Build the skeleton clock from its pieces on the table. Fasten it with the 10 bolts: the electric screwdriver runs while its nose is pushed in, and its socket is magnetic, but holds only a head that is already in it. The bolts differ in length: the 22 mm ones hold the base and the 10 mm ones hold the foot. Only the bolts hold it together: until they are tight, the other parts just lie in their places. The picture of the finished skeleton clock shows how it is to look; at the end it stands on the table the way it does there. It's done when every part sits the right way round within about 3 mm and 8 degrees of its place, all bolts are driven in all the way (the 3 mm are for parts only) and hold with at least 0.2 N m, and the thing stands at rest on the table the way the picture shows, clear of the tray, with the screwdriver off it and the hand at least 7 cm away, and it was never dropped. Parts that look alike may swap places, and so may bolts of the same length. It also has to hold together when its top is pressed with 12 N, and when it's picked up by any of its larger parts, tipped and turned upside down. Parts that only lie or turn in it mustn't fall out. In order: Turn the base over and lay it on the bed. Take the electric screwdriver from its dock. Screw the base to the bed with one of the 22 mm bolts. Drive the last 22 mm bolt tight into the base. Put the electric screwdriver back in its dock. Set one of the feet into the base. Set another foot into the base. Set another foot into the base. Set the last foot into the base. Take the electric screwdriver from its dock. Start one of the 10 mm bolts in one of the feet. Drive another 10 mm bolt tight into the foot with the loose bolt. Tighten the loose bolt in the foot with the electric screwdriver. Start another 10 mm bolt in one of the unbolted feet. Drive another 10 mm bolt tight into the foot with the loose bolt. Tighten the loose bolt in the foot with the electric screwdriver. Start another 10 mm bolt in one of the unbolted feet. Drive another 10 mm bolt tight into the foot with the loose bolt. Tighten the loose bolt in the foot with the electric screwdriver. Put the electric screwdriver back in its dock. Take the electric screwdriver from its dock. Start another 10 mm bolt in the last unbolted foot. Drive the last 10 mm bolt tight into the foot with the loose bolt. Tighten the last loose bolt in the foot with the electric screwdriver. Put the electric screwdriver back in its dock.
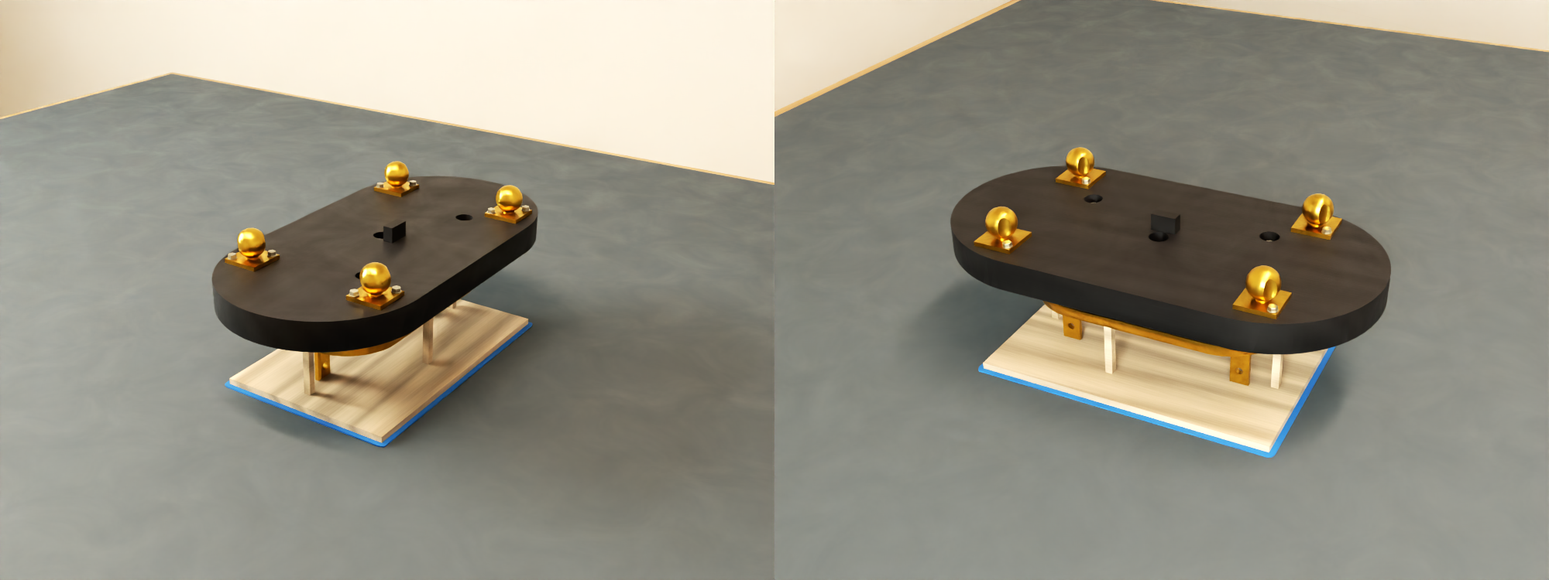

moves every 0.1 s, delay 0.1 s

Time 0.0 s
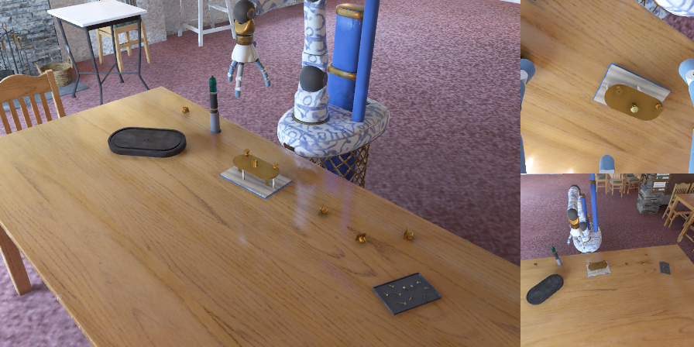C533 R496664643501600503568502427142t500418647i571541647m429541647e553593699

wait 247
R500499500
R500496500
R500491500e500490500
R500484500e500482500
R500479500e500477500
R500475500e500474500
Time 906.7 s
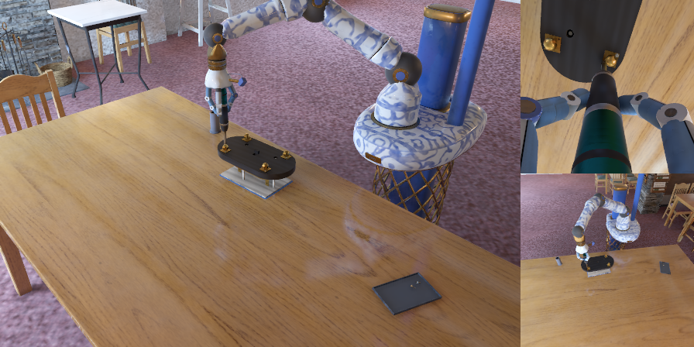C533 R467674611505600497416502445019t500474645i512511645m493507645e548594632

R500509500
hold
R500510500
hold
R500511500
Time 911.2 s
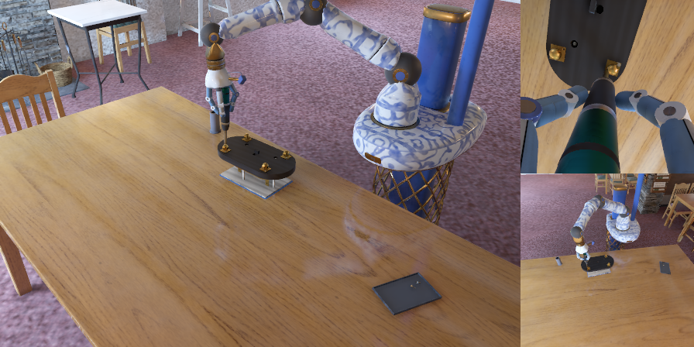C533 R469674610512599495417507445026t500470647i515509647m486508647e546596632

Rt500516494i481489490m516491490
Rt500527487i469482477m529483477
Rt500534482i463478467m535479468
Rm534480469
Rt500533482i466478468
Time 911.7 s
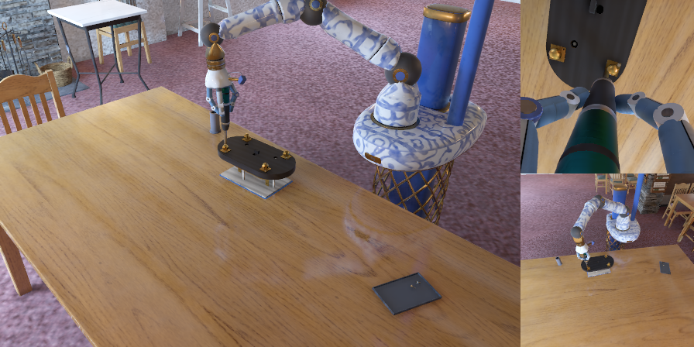C533 R469674610512599495417507445021t500472646i511508646m489507645e546596632

hold
Ri467477469
Rm533480470
hold
R500501500
R500499500
R500497500
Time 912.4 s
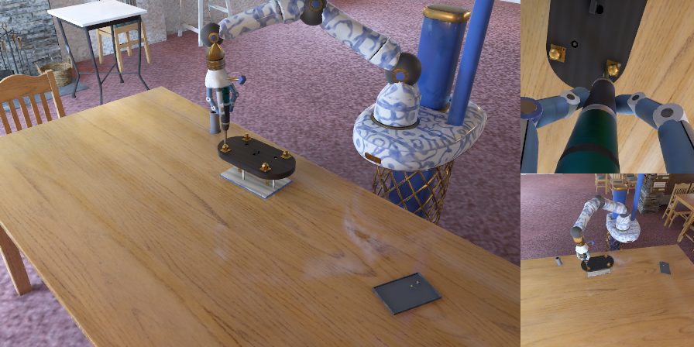C533 R469674610512599495417507445020t500472646i511508646m489507645e546596632

R500494500i467476469
R500488500
R500483500i468476469
R500484500m532479470
R500487500
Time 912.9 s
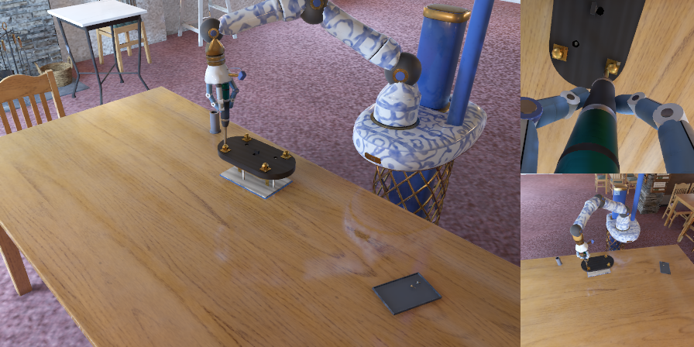C533 R469670610512599495417507445020t500472646i511508646m489507645e547594631

R500492500
hold
Ri468475469
hold
hold
hold
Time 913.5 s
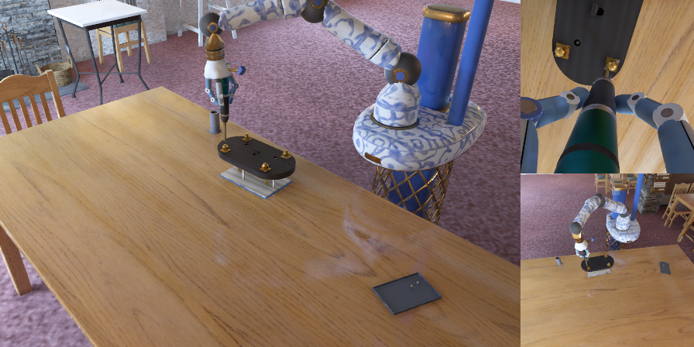C533 R469667610512599495417507445020t500472646i511508646m489507645e547593631

hold
Ri469475469
hold
hold
hold
hold
hold
hold
Ri469474469m531479471
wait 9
Rm531479472
Ri470474470
hold
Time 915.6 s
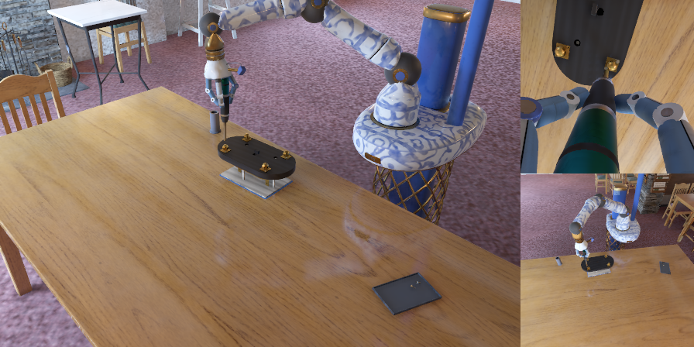C533 R469667610512599495417507445020t500472646i512508646m489506645e547593631

hold
Rm530479472
hold
hold
hold
hold
Ri470474470
Rm530479473
Rt500534481
hold
hold
hold
Rm529479473
hold
Ri470473470
hold
hold
hold
hold
hold
Rm529479474
hold
hold
Ri471473470
Rm528479474
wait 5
Ri471473471
R500497500
R500496500m528479475
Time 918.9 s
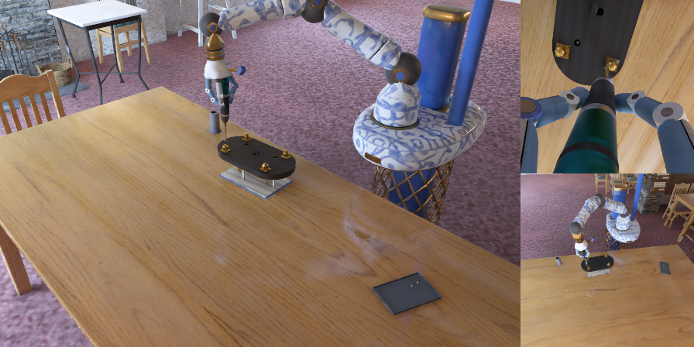C533 R469667610512599495417507445020t500472646i512507646m489506645e547593631

R500495500
R501495499
R501494499
R501494500m527479475
R500495501
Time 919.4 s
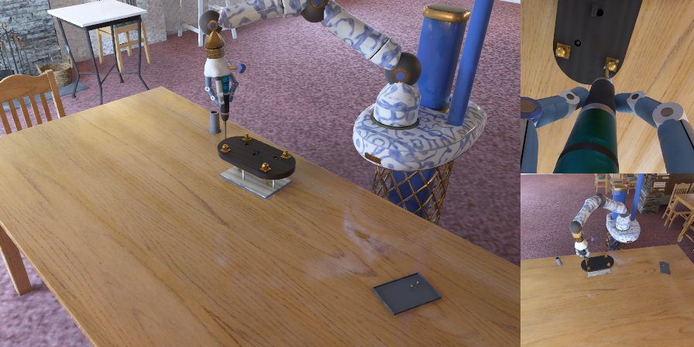C533 R469665610512599495417507445020t500472646i512507646m489506645e548593630

hold
hold
hold
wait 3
Rm527479476 B500495500
B499485500
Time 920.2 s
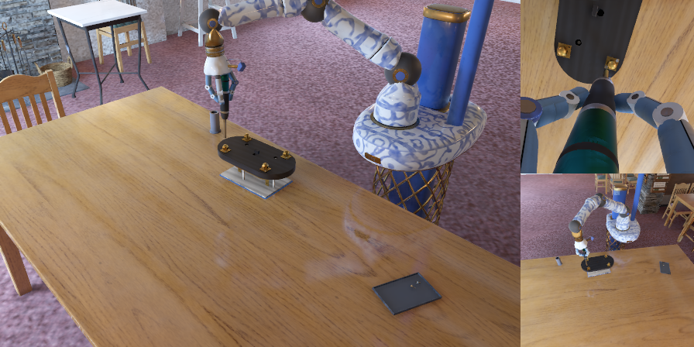C533 R469664610512599495417507445021t500472646i512507646m489506645e548593630

B499474500
Ri472472471 B499466500
B499462501
Rm526479476 B498461501
B498463500
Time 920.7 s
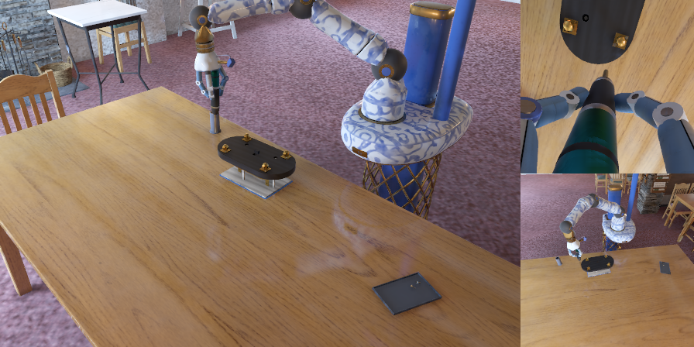C533 R459664621512599495417507445021t500472646i512507646m489506645e538593641

B499469500
B500478500
B500488500
hold
hold
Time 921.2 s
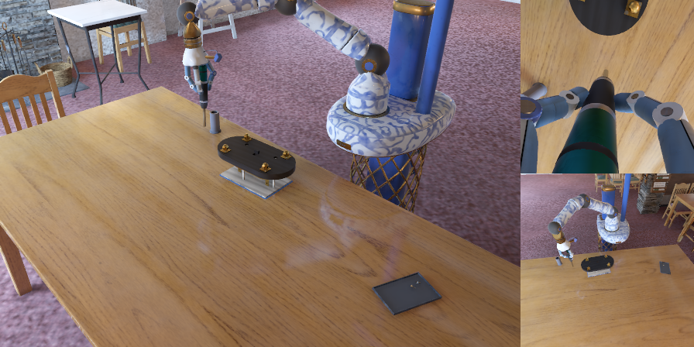C533 R449664632512599494417507445021t500472646i512507646m489506645e528593652

hold
hold
Rm525479477
Rt500535480
hold
hold
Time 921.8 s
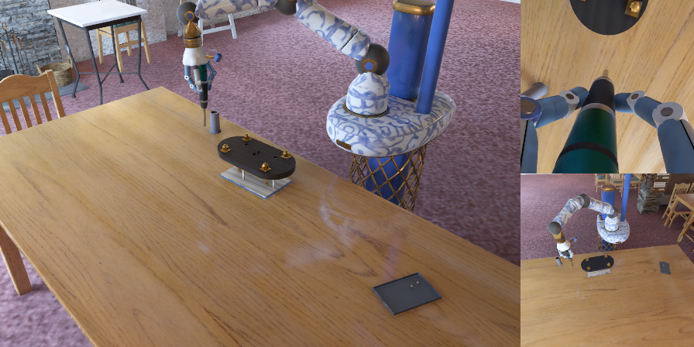C533 R449664632512599495417507445021t500472646i512507646m489506645e528593652

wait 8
R500497501m525479478
R500495502
R501495508500502500500i473472472
R500496517500504500500
R500499527500506499500m524479478
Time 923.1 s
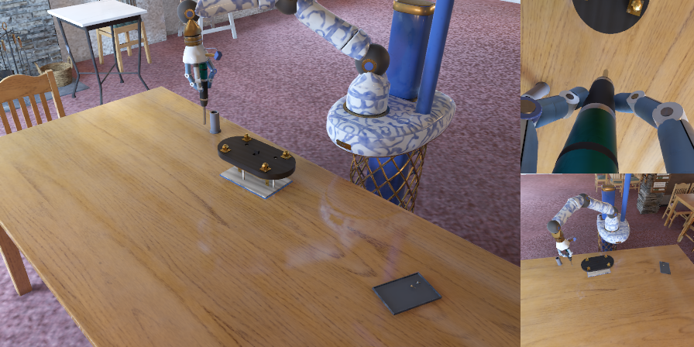C533 R449662634512599494416507447021t500472646i512507646m489506645e528592652

R500501535500508499500
R500503540501509499500
R500505541501509499500
R499506541500509499500
R499505543500509499500
